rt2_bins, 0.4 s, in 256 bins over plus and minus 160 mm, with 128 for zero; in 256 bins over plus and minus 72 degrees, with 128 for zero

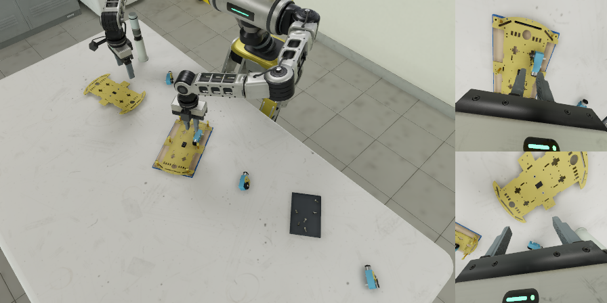R 428 -310 897, 0 0 -100, -26 -96 0, 84. L 464 54 843, 0 1 -100, -37 93 0, 22. Base. Camera 1041 673 1822, -47 -37 -80, -61 79 -1

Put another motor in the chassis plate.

0 128 128 128 128 128 128 60 126 129 144 128 128 128 204 128 128 128
